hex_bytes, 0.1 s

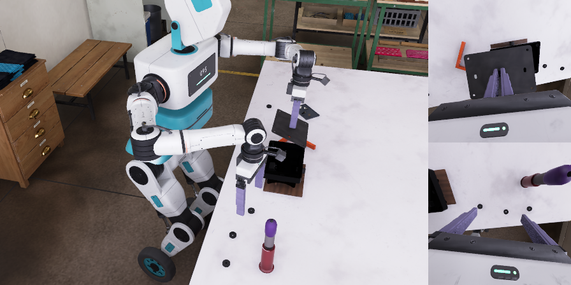R 110 958 964, 0 100 -1, -47 0 -88, 128. L 297 921 1322, -7 99 -12, -24 -13 -96, 8. Base. Camera 1883, 0 61 79, 100 0 0

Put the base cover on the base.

8008008008008008000007A38DE83F8618D3807FFD800800800
